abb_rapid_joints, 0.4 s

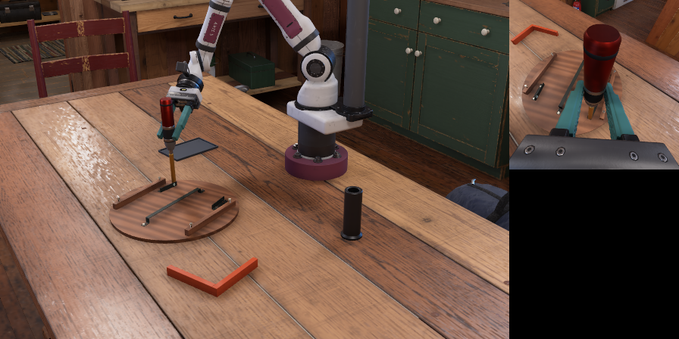R joints 43 31 126 64 67 9, 387 -88 912, 65 53 -54, 63 -78 -1, 30. Camera 964 1347 1509, -45 -79 -41, -86 50 -2
MoveAbsJ [43.5,31.3,126.3,63.8,67.2,9.0], vmax, fine, tool0;
g_MoveTo 30.4;

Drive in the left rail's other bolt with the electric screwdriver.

MoveAbsJ [43.5,31.3,126.3,63.9,67.3,8.7], vmax, fine, tool0;
g_MoveTo 0.0;
